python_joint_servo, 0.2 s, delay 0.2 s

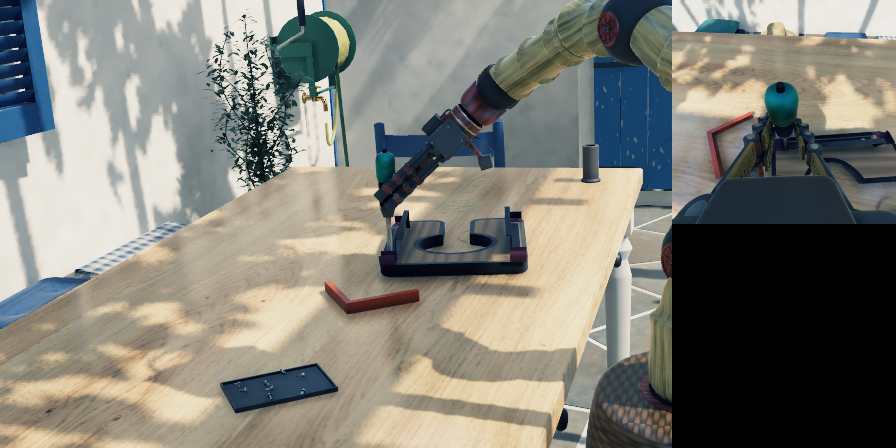R joints 49 -16 76 53 53 53 -88, 596 -378 154, 73 14 -67, 19 -98 -1, 30. Torso joints 2. Base. Camera 21 1320 591, 36 -89 -26, -93 -36 -8
arm.servo_j([0.855, -0.280, 1.328, 0.918, 0.931, 0.925, -1.535])
arm.gripper.move(0.030)
torso.move(0.002)
base.move(0.000, 0.000, 0.000)

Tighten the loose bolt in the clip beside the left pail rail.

arm.servo_j([0.856, -0.285, 1.331, 0.923, 0.925, 0.921, -1.538])
arm.gripper.move(0.000)
